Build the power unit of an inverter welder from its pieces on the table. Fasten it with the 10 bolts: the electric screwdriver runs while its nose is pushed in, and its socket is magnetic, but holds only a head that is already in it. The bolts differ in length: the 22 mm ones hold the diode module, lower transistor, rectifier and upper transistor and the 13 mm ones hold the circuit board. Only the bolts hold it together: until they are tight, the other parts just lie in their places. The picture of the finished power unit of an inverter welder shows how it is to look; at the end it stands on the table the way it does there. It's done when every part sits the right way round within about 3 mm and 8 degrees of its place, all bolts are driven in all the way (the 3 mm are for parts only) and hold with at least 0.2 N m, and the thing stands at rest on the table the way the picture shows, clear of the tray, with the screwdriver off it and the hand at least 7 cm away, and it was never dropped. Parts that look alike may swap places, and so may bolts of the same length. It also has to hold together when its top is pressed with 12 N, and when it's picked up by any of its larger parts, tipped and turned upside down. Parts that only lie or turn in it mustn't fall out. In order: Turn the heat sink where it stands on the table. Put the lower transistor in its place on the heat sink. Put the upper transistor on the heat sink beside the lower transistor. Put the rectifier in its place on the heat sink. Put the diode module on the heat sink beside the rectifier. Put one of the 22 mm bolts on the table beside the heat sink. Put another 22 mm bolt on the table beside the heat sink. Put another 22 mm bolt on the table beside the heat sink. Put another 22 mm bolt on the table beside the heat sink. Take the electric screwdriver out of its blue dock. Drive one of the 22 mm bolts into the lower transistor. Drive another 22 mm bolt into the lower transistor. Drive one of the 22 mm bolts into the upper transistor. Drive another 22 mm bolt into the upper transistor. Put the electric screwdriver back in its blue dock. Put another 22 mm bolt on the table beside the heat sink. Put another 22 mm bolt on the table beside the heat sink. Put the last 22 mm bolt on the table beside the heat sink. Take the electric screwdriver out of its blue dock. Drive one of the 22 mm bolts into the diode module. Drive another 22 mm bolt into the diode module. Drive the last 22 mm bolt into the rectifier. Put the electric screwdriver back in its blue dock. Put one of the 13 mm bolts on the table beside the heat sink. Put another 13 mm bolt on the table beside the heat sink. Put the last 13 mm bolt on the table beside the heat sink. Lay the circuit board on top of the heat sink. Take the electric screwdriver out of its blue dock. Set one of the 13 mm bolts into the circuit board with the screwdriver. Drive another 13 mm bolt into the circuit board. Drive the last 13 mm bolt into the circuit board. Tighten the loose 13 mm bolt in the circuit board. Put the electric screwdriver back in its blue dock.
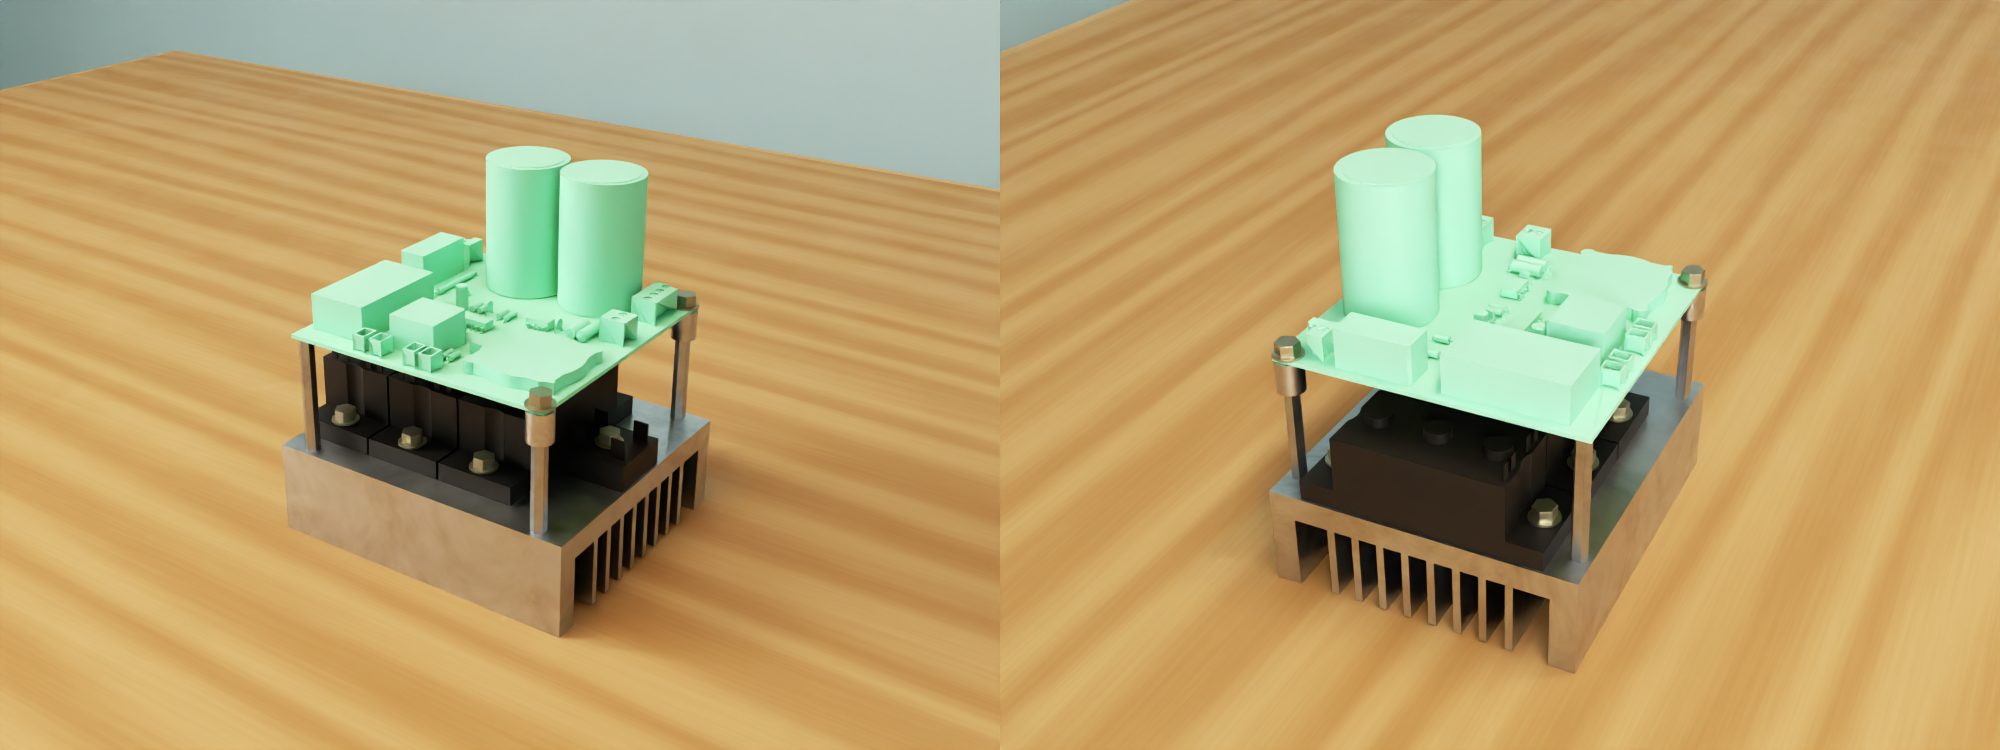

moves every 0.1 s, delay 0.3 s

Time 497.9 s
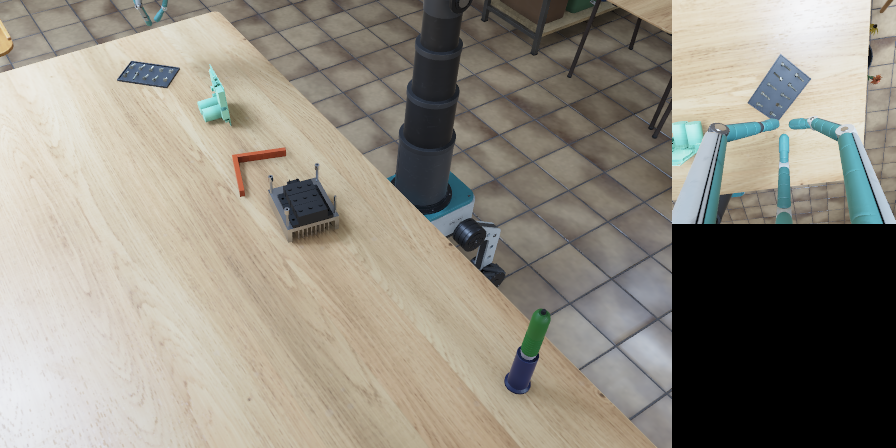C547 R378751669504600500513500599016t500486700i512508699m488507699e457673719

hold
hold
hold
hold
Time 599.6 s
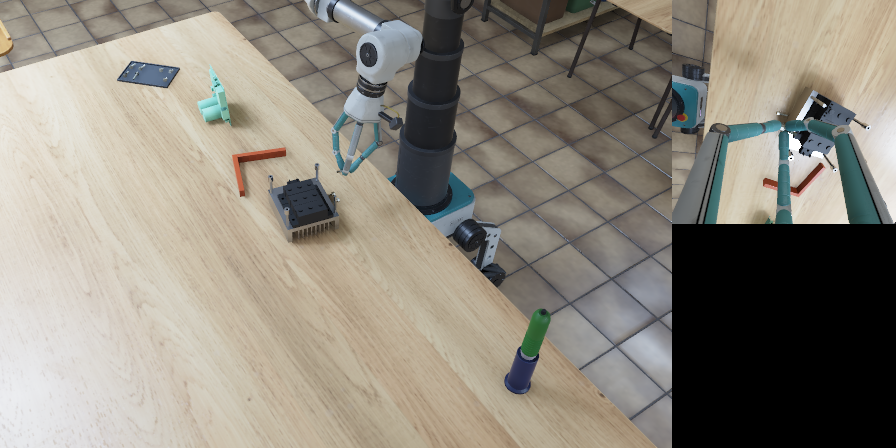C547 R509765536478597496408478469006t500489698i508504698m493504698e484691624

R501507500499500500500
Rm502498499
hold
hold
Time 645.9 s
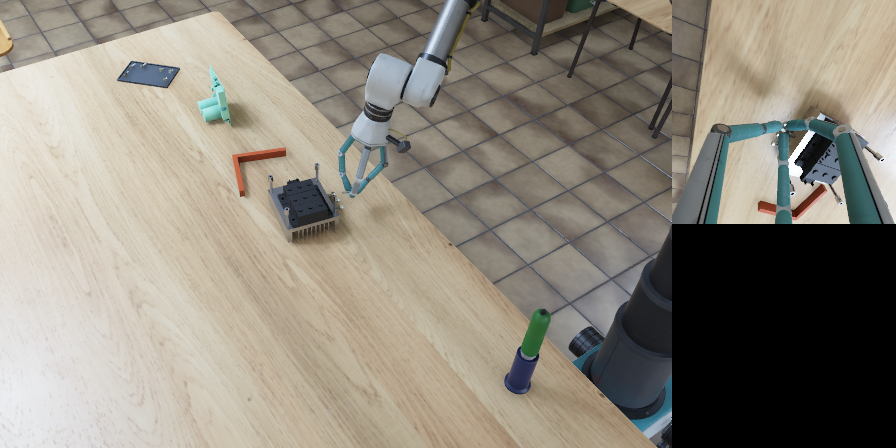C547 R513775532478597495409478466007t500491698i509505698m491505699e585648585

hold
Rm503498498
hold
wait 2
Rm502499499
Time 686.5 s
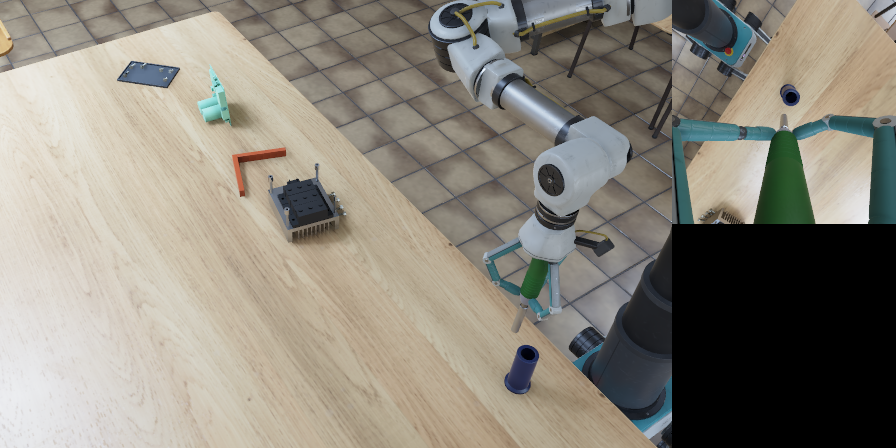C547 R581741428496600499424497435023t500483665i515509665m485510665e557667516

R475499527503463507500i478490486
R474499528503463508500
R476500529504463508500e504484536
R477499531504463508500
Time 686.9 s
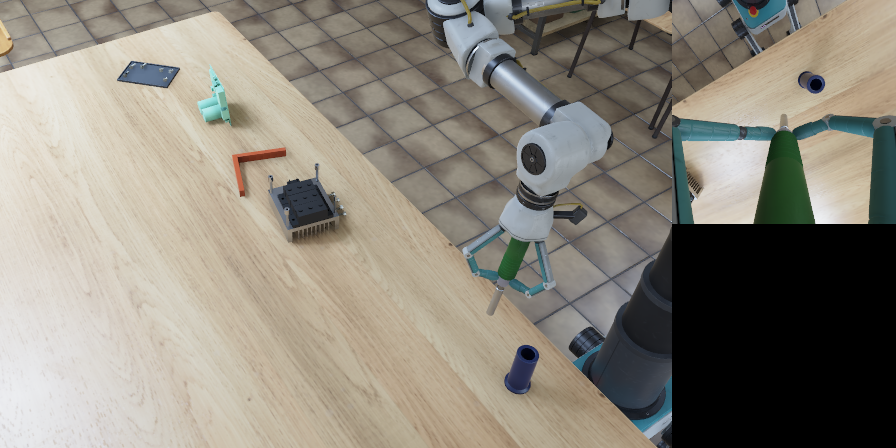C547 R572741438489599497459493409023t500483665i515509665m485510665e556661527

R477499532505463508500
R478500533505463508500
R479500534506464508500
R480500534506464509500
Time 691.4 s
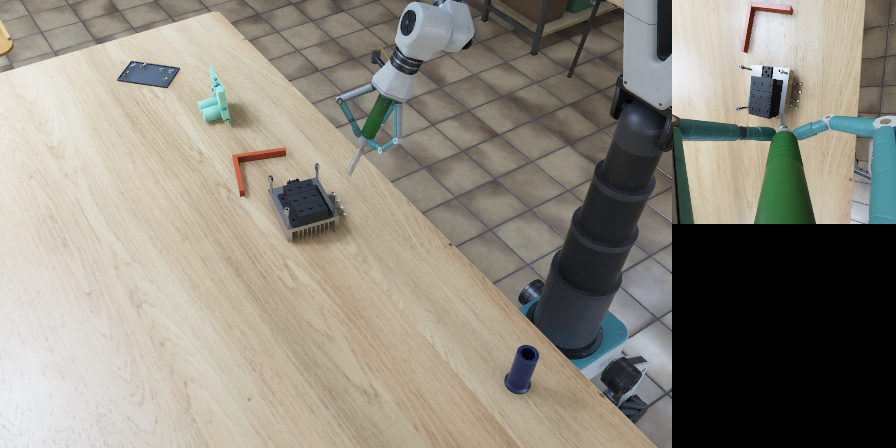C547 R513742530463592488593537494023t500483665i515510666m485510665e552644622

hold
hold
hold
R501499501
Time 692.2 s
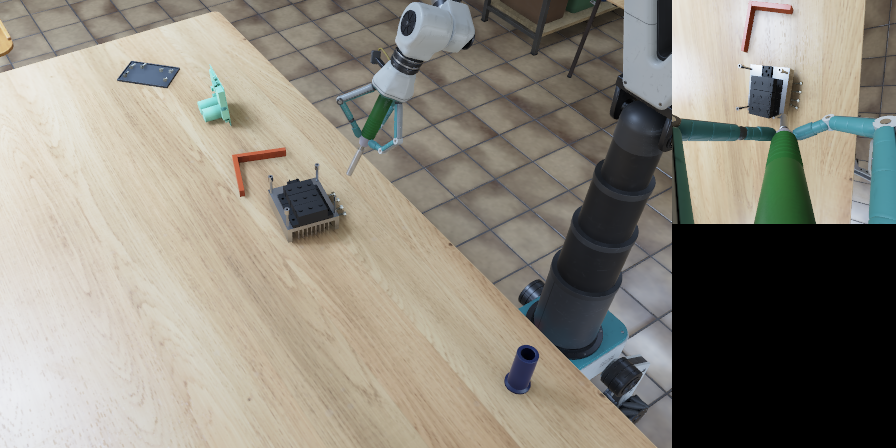C547 R514742530463592488593537494023t500483665i515510666m485510665e552644622

R502512501
R502510501t500515492
hold
hold
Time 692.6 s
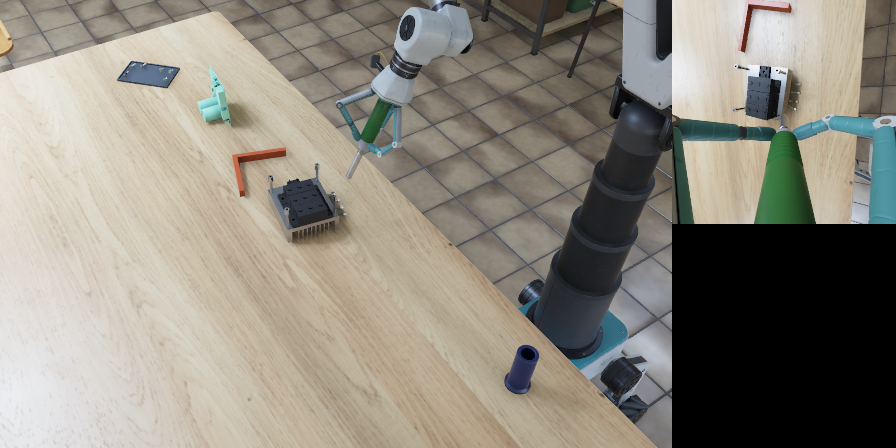C547 R513746530463592487593537494023t500483665i515510666m485510665e552645621

hold
hold
hold
hold
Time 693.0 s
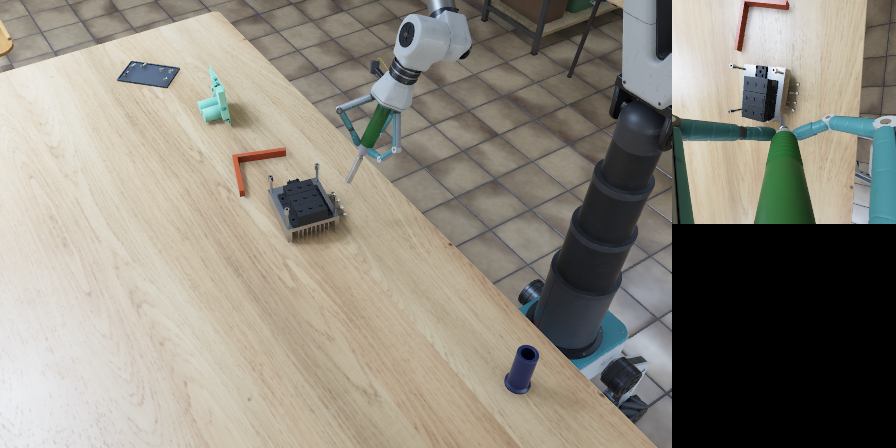C547 R513749531463592487593537494023t500483665i515510666m485510665e551646621

hold
hold
hold
hold
hold
hold
hold
hold
hold
hold
hold
hold
hold
hold
hold
Rt500514492
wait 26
Ri477490484
hold
hold
hold
Rm524488484
hold
hold
hold
hold
hold
hold
hold
hold
hold
hold
hold
hold
hold
hold
Rt500514493
hold
hold
hold
hold
hold
hold
hold
hold
hold
hold
hold
hold
hold
hold
hold
hold
hold
hold
hold
hold
hold
hold
hold
hold
R502495500
R502492500
R502488500
R502486499
hold
R503495499499499501500
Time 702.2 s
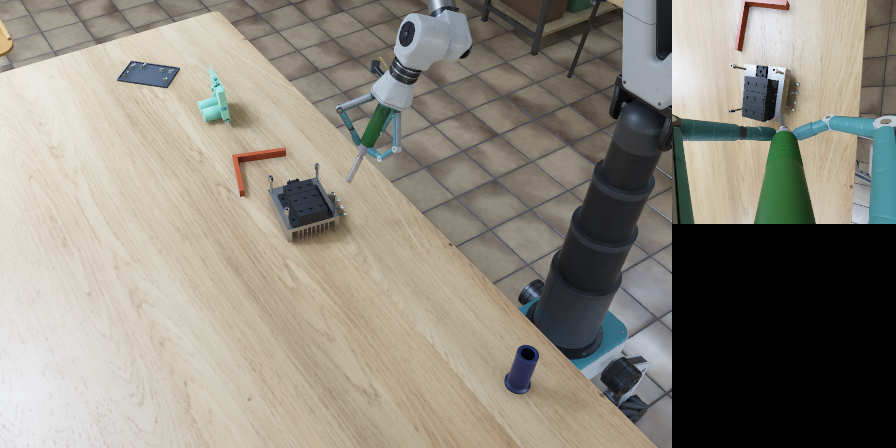C547 R514748531463592487593537494023t500483665i515510666m485510665e551646621

R506507501499497504500
R511518503498495508500
R517528506497493515500
R522535509496492521500
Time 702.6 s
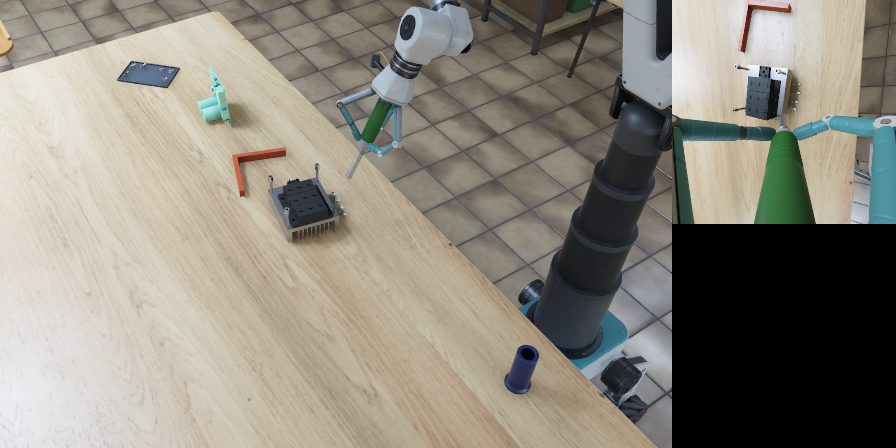C547 R514745530463592487593537494023t500483665i515510666m485510665e552645622

R528539511496490526500t500513493
R531540511496489530500
R533540510497488532500
R532539509497489533500
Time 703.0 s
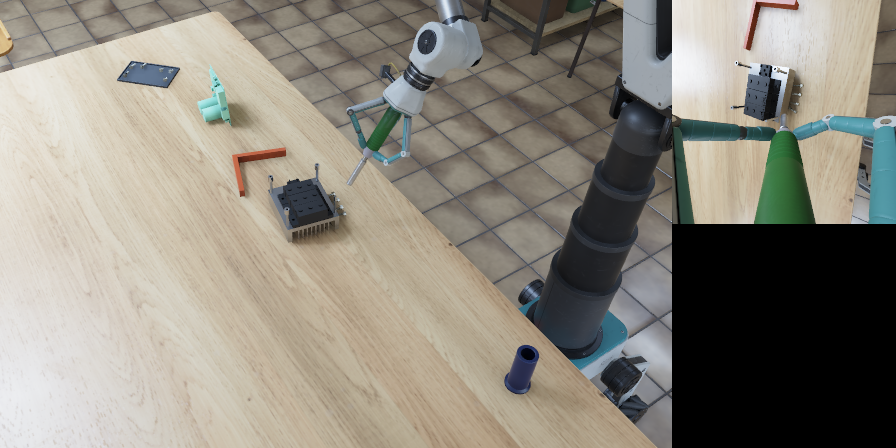C547 R516753532451585482587550499023t500483665i515510666m485510665e554649623

R529537507497490531500e507561477
R525535505497492528500
R519530504497495522500
R513525502498497517500
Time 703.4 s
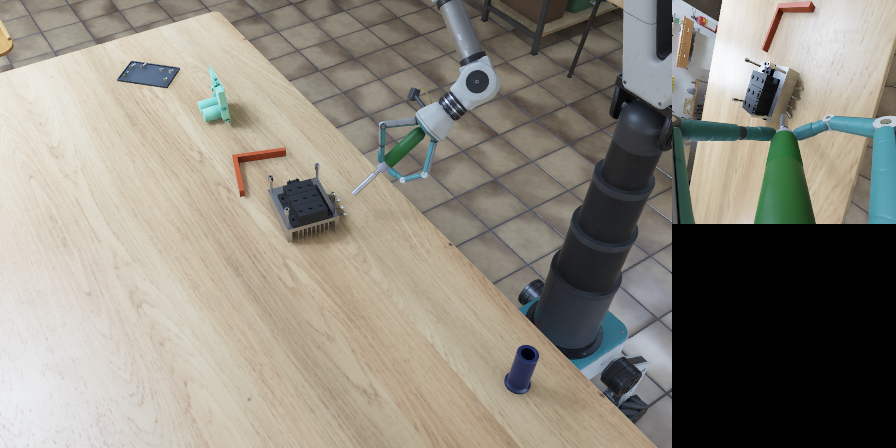C547 R524765535427563473563577507022t500483665i515510666m485510665e553664618

R507518501499498511500
R504512500500499507500
R503506500
hold
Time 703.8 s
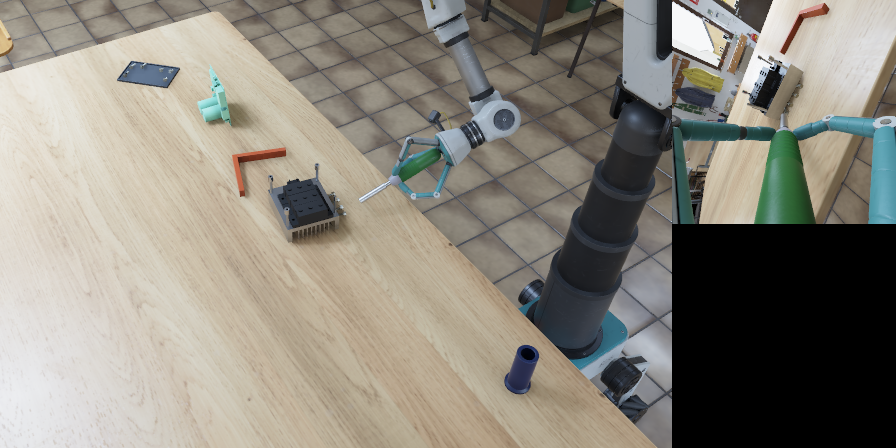C547 R529774536414539466538592508022t500483665i515510666m485510665e557682609

hold
hold
hold
hold
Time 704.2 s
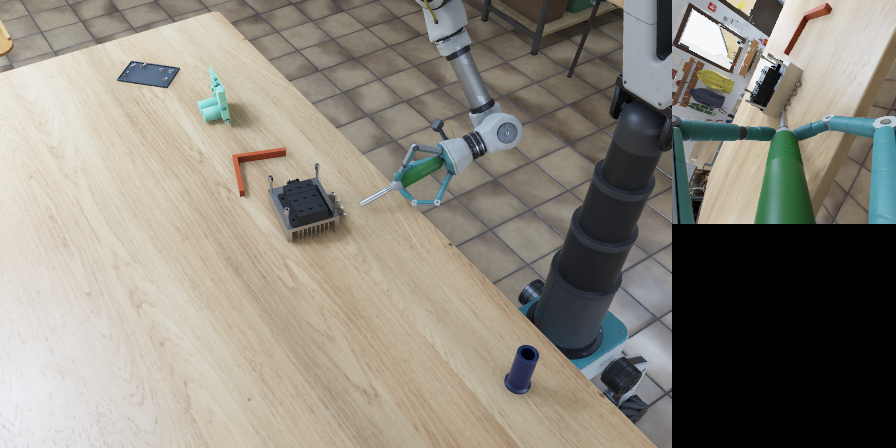C547 R530777536412533465532594508022t500483665i515510666m485510665e558687606

hold
hold
hold
hold
hold
hold
hold
hold
hold
hold
hold
hold
hold
hold
Ri477489484
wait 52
Rm524488485
hold
hold
hold
hold
hold
hold
hold
hold
hold
hold
hold
hold
hold
hold
hold
hold
hold
hold
hold
hold
hold
Ri477488484
hold
Rt500514493
hold
hold
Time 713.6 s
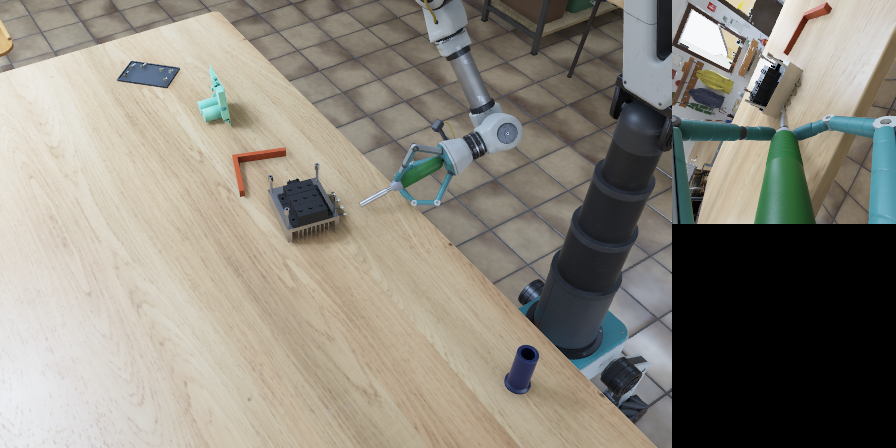C547 R530777536412533465532594508022t500483665i515510666m485510665e558687606

hold
Rm523488485
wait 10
Ri477489483
hold
hold
hold
hold
hold
R500499499
R498500496500500500500
R495501492499499501500
R493502489
R492503488
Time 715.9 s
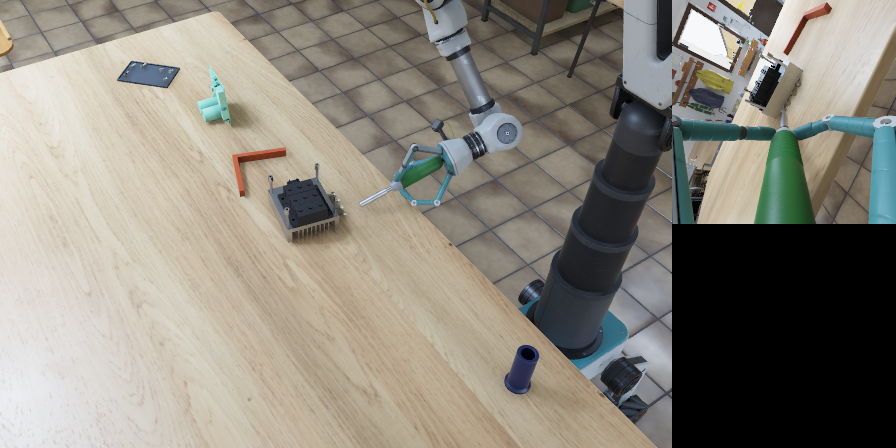C547 R530777536412533465532594508022t500483665i515510666m485510665e558687606

R492503490
R492503492
R492502494
R492502494
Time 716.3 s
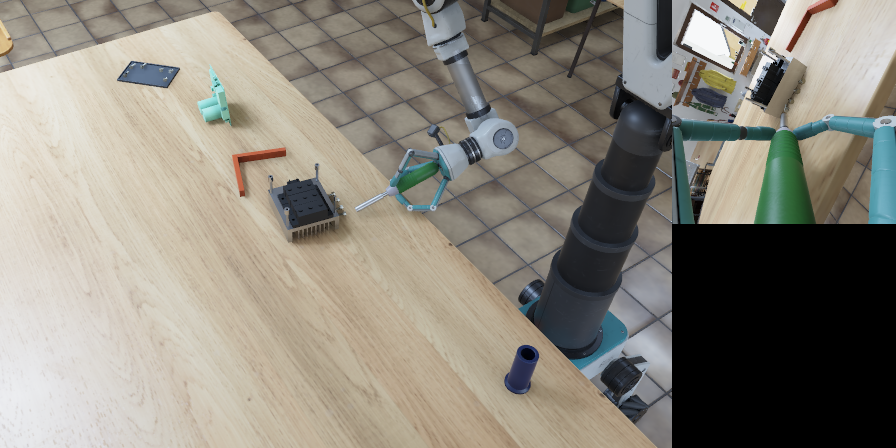C547 R527778533412532464531595507022t500483665i515510666m485510665e558689605

R493501495
R493501496
R495501498
R496500499500500500500
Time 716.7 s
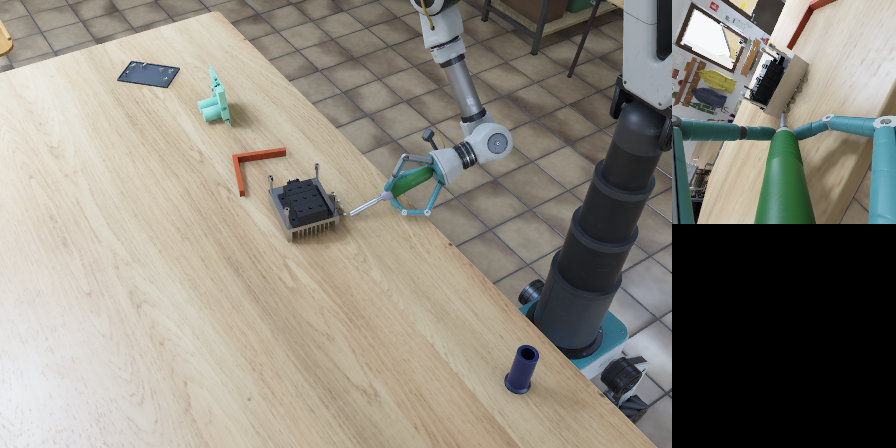C547 R524780530412532464531595507022t500483665i515510666m485510665e557689603

R498499501
R499498502
R500498503
hold
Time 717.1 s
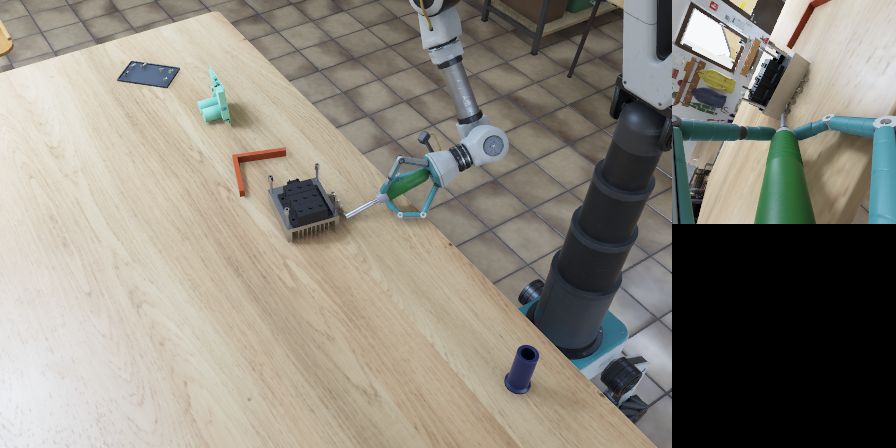C547 R522781530412531464531595507022t500483665i515510666m485510665e557689602

R501498502
R502498502
R504498502
R507497503
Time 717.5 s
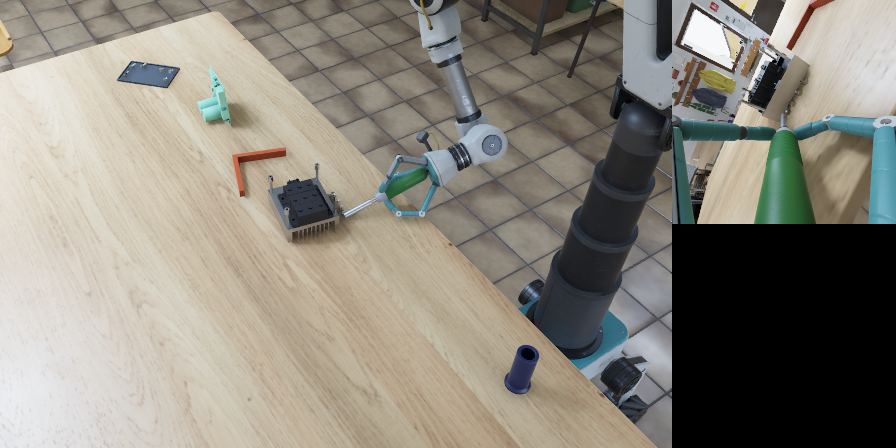C547 R521781531412531464531595507022t500483665i515510666m485510665e557689603

R510495505
R512493509
R514492511
R515492512
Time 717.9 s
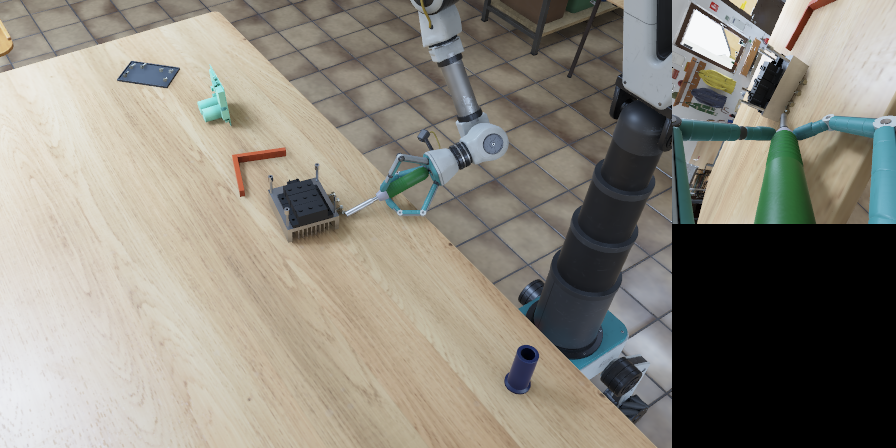C547 R522780531412531463531595507022t500483665i515510666m485510665e557689603

R515493511501500499500
R513494510
R509495506
hold
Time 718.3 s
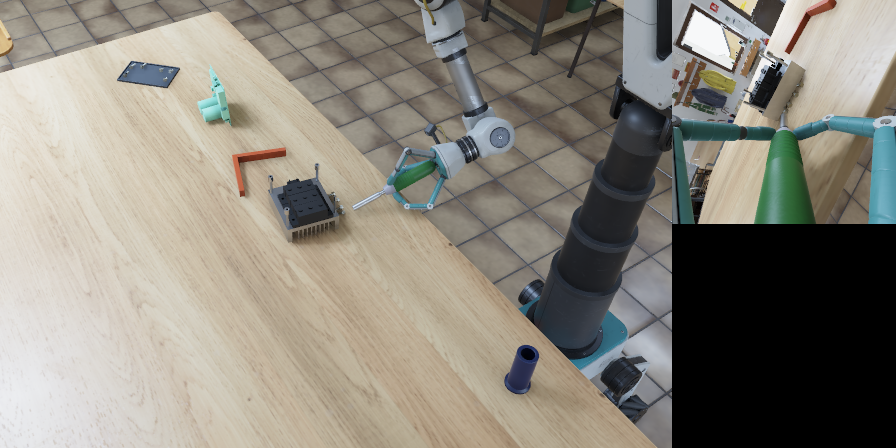C547 R527778535412532464531595507022t500483665i515510666m485510665e558688606

hold
hold
hold
R502498500500500499500
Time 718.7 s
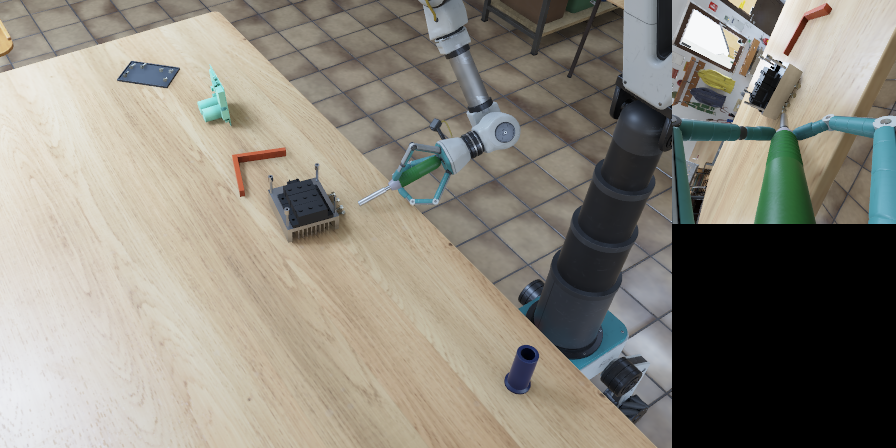C547 R529777537413532464532594508022t500483665i515510666m485510665e559687608

hold
hold
hold
hold
hold
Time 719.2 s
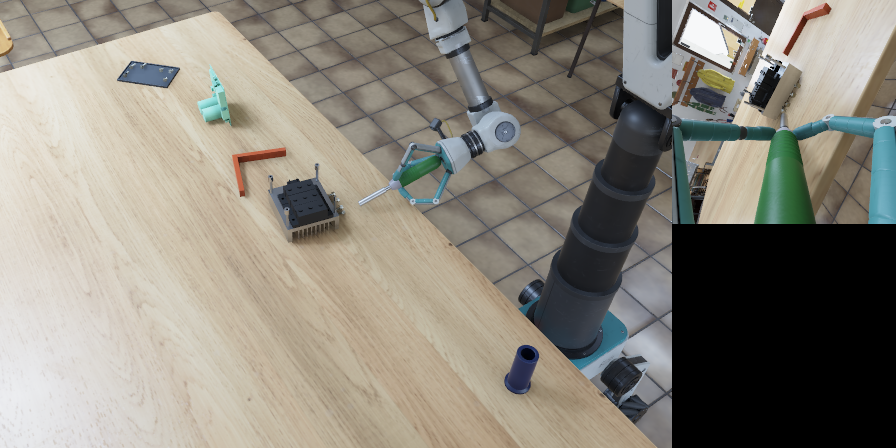C547 R529777537413533464532594508022t500483665i515510666m485510665e559687608

hold
hold
hold
hold
Rt500514492
hold
hold
hold
hold
hold
hold
hold
hold
hold
hold
hold
hold
hold
hold
hold
hold
hold
hold
hold
hold
hold
hold
hold
hold
hold
Ri477488483
hold
hold
hold
hold
hold
hold
hold
hold
hold
hold
hold
hold
Rm522488486
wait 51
R501499499
R500500496500502500500
R498501493500505501500
R497503488500509502500
R495505483500513502500
R495506482500514503500
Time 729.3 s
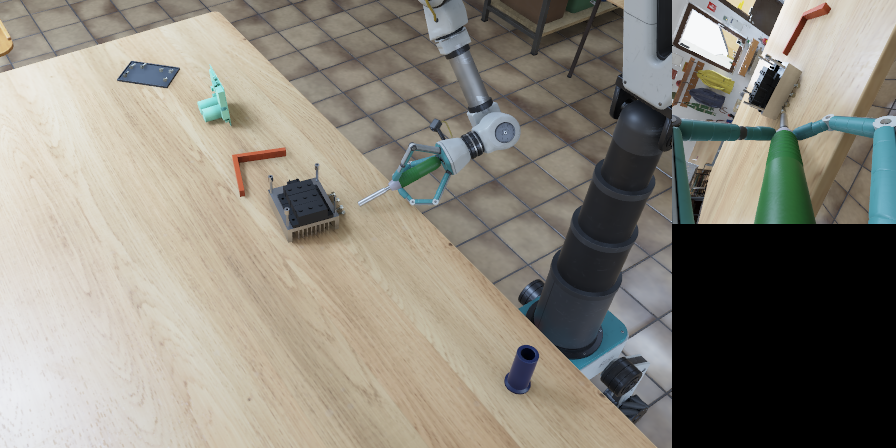C547 R529778537412533465532594507022t500483665i515510666m485510665e559687608

R494506484500512503500
R494504489500508502500
R494502494e499506489
R495501497500502500500
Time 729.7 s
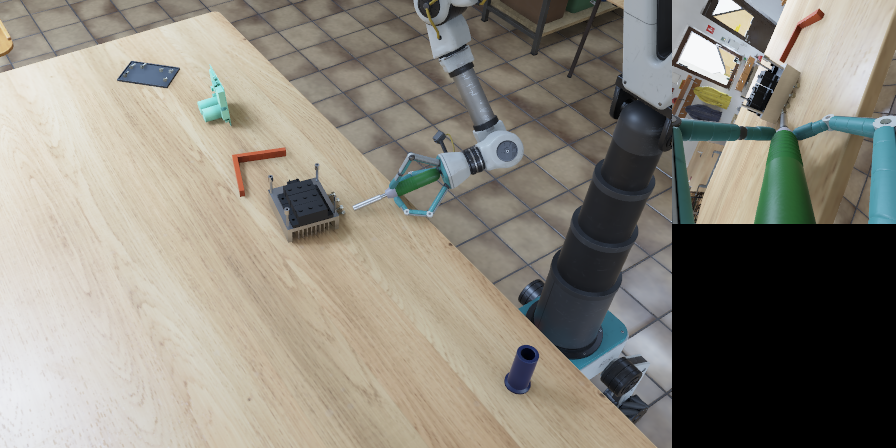C547 R527780533407530477530595503022t500483665i515510666m485510665e560694601

R495500499
hold
hold
hold
